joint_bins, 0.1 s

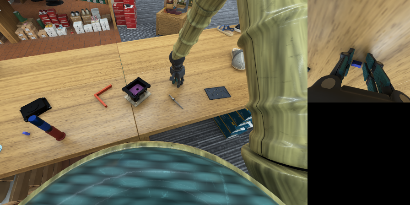R joints 128 -6 9 102 -38 -24 -89, 772 -128 24, 16 -17 -97, 72 69 0, 35. Torso joints 583. Base. Camera 123 4 662, 59 3 -81, 6 -100 0

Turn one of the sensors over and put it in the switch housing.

130 129 129 129 128 127 127 80 128 128 128 128
